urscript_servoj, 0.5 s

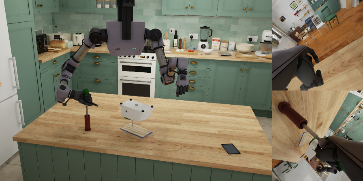R joints -18 40 85 -65 79 -30, 351 -265 221, 70 70 -15, -70 63 -33, 0, tips 33 78 94, 26 110 121, 5 38 66, -11 32 64, -25 28 65. L joints 13 16 121 24 -95 -3, 501 300 314, 0 0 -100, -96 26 0, 11, tips 16 -28 108, 23 -65 110, 5 -43 74, -11 -40 66, -27 -38 59. Torso joints 577. Base. Camera 2016 -203 901, -93 14 -33, 14 99 1
servoj([-0.3195, 0.6934, 1.4921, -1.1276, 1.3722, -0.5243]) # right
rq_move(255) # right
set_thumb([0.033, 0.078, 0.094]) # right
set_index([0.026, 0.110, 0.121]) # right
set_middle([0.005, 0.038, 0.066]) # right
set_ring([-0.011, 0.032, 0.064]) # right
set_little([-0.025, 0.028, 0.065]) # right
servoj([0.2280, 0.2764, 2.1057, 0.4125, -1.6601, -0.0570]) # left
rq_move(225) # left
set_thumb([0.016, -0.028, 0.108]) # left
set_index([0.023, -0.065, 0.110]) # left
set_middle([0.005, -0.043, 0.074]) # left
set_ring([-0.011, -0.040, 0.066]) # left
set_little([-0.027, -0.038, 0.059]) # left
set_torso([0.577])
set_base([0.000, 0.000, 0.0000])

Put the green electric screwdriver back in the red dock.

servoj([-0.2295, 0.5677, 1.2466, -1.2451, 1.4608, -0.6705]) # right
set_index([0.026, 0.110, 0.122]) # right
set_middle([0.007, 0.045, 0.058]) # right
set_ring([-0.010, 0.041, 0.054]) # right
set_little([-0.026, 0.038, 0.046]) # right
rq_move(224) # left
set_index([0.022, -0.065, 0.110]) # left
set_middle([0.005, -0.044, 0.074]) # left
